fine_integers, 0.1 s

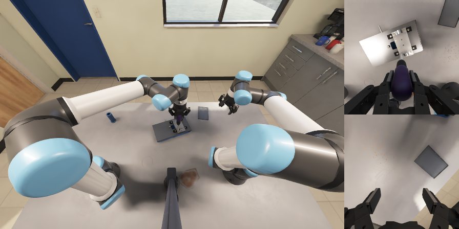R 450 -399 961, 0 1 -100, 87 50 0, 85. L 355 -53 1008, 1 -1 -100, 0 -100 1, 34. Camera -86 -1 1616, 60 -1 -80, -1 -100 0
44995,-39935,96083,-15720,-27125,-105,8540,35467,-5251,100812,31324,-43,152,3407

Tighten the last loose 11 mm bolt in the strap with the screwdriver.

44997,-39922,96086,-15733,-27118,-108,8540,35466,-5253,100512,31337,-48,169,2458
